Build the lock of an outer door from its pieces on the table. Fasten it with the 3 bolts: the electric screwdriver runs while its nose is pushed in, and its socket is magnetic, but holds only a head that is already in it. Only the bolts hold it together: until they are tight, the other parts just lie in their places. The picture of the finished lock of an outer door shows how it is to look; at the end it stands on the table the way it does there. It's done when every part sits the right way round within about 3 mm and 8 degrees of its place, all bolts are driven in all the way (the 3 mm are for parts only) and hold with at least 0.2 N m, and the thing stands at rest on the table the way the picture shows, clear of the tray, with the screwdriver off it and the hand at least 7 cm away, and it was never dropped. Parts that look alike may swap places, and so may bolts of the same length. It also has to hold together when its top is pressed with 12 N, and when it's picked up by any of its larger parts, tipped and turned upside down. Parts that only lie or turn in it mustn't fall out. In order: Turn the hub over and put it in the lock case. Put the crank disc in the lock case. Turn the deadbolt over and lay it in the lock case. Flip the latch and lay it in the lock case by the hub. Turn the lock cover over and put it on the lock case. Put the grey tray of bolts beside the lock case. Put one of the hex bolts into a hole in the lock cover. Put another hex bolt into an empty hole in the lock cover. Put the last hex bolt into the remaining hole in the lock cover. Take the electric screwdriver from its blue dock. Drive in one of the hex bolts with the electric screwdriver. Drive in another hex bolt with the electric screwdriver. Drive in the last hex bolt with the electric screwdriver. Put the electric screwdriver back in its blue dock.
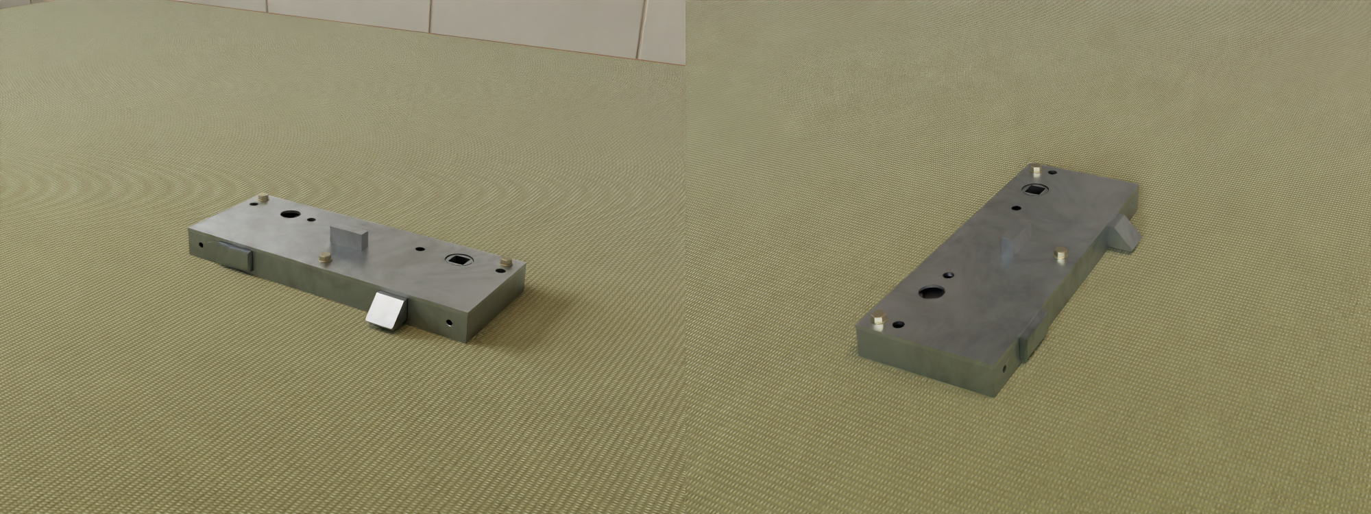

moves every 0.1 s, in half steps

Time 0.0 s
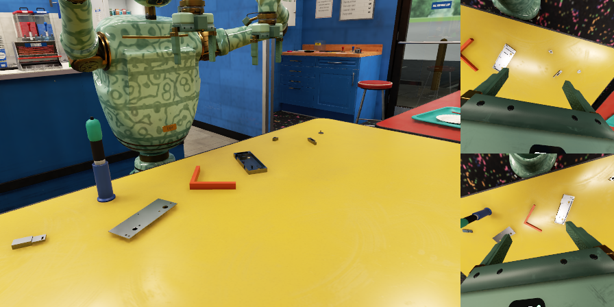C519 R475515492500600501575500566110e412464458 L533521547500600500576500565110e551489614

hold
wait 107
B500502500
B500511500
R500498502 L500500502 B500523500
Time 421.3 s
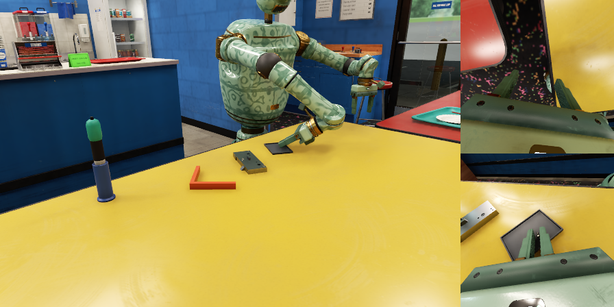C519 R546595541421554529534499594012e536523548 L655587624499600501404500473074e661541695

R500500502
hold
hold
R498500500500500500497
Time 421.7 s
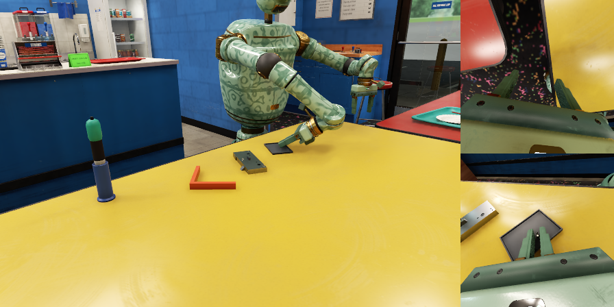C519 R546595542421554529534499594012e536523548 L655587624499600501404500473074e661541695

hold
R498500500500500500497
hold
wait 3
R500500500500500500507
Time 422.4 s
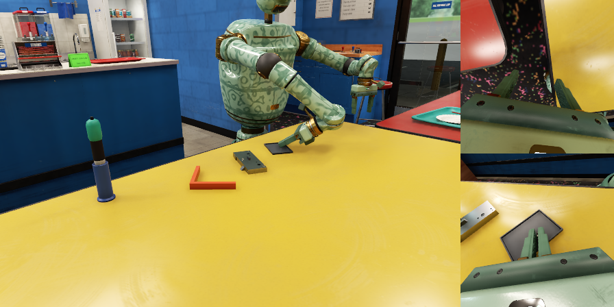C519 R546595542421554529534499594006e536523548 L655587624499600501404500473074e661541695

hold
hold
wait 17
R498496502500500500505
R498492502
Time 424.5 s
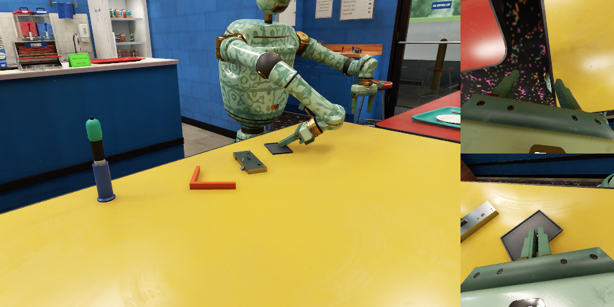C519 R546595542421553529534499594006e536523548 L655587624499600501404500473074e661541695

R498484500504496496500
R496476498512490492500
R490472494522482486500
R484472492534470478500
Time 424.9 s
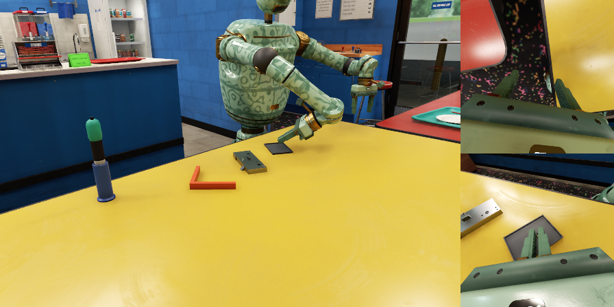C519 R544590540422556528524486596006e533518546 L655587624499600501404500473074e661541695

R480474490542460472500
R478478490546456470500
R478482490546452470500
R478486490546450470500
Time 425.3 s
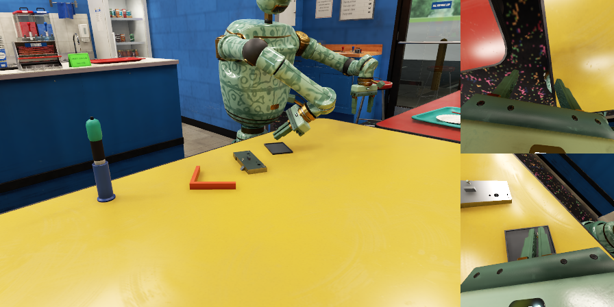C519 R540586538427565522485453587006e523510541 L655587624499600501404500473074e661541695

R478488490546448470500
R476490488546448472500
R476490486544446474500
R478492486540444474500
